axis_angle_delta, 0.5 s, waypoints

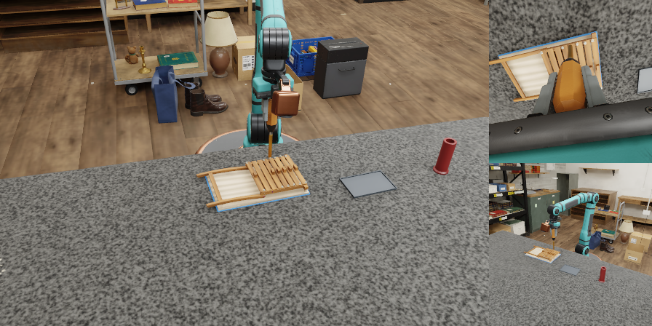R 439 -238 194, 0 0 -100, 27 96 0, 31. Base. Camera 1378 -928 855, -69 43 -58, 53 85 0

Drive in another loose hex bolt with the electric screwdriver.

position: 0.0 0.0 -0.2; gripper: 0.0
base: 0.0 0.0 0.0
